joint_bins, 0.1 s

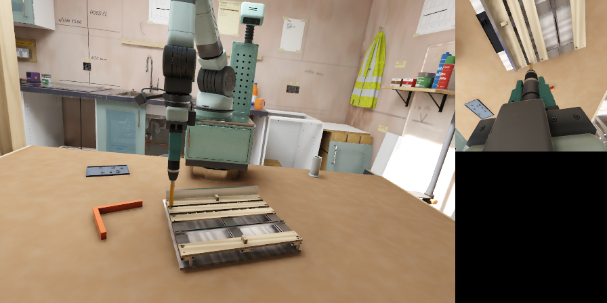R joints 31 32 22 118 -21 33 -92, 405 -125 954, -1 0 -100, 99 14 -1, 31. Camera 1062 -43 1160, -96 8 -27, 5 99 11

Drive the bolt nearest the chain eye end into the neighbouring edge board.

128 128 128 128 128 128 128 0
